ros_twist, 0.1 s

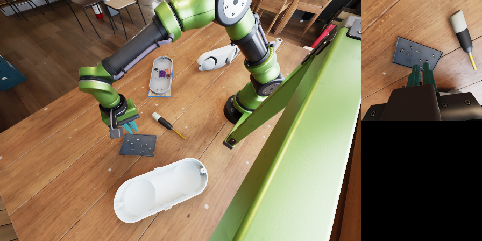R 282 423 112, -6 3 -100, -38 -93 -1, 10. Camera 21 451 527, 30 -36 -88, -77 -64 0

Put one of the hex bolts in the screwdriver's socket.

twist: {linear: {x: -0.010, y: -0.009, z: 0.000}, angular: {x: -0.04, y: -0.13, z: 1.27}}
gripper: {position: 0.010}
